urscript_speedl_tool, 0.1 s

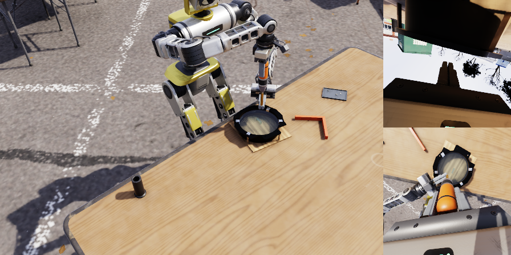R 227 890 1259, 1 100 0, -44 0 -90, 36. L 230 1086 1269, -21 11 -97, 98 1 -21, 2. Base. Camera 1188, -5 68 73, 100 8 0

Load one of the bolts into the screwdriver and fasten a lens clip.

speedl(in_tool([0.000, -0.001, 0.017, 0.00, 0.00, -0.22]), a=5) # right
rq_move(194) # right
speedl(in_tool([0.000, 0.000, 0.000, 0.00, 0.00, 0.00]), a=5) # left
rq_move(255) # left
set_base([0.000, 0.000, 0.00])
